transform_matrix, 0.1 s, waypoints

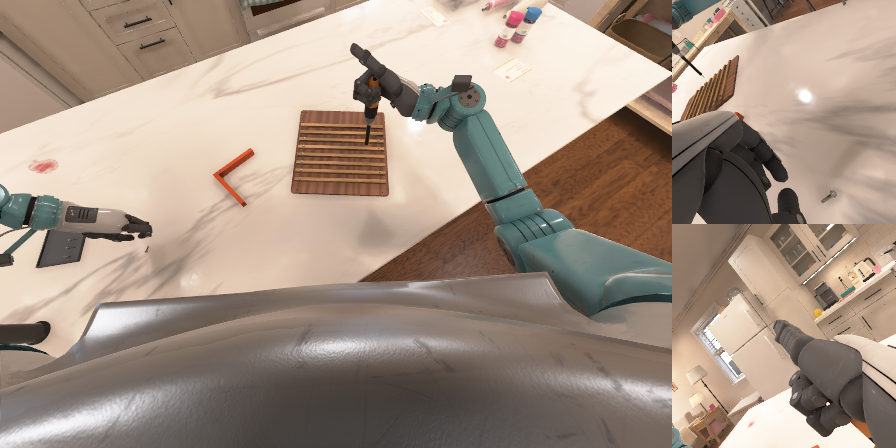R 505 -48 244, -40 91 -8, 90 40 15, 0, tips 65 95 79, 22 38 60, 5 36 56. L 339 454 38, 0 0 -100, -15 99 0, 2, tips 17 -34 106, 18 -60 108, 6 -43 74. Base. Head -4 68. Camera 136 -4 549, 37 -3 -93, -7 -100 0
right matrix: -0.173 0.902 -0.397 0.505 0.011 0.404 0.915 -0.048 0.985 0.154 -0.079 0.244; gripper: 0.000; thumb: 0.065 0.095 0.079; index: 0.022 0.038 0.060; middle: 0.005 0.036 0.056
left matrix: -0.988 -0.155 0.000 0.339 -0.155 0.988 0.003 0.454 0.000 0.003 -1.000 0.038; gripper: 0.002; thumb: 0.017 -0.034 0.106; index: 0.018 -0.060 0.108; middle: 0.006 -0.043 0.074
base: 0.000 0.000 0.000
head: -0.068 1.186

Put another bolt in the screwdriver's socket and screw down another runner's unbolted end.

right matrix: -0.045 0.962 -0.270 0.555 -0.078 0.266 0.961 -0.096 0.996 0.065 0.063 0.248; thumb: 0.063 0.096 0.079; index: 0.022 0.041 0.060; middle: 0.005 0.040 0.056
left matrix: -0.988 -0.155 -0.001 0.340 -0.155 0.988 0.004 0.453 0.001 0.004 -1.000 0.039
head: -0.056 1.187
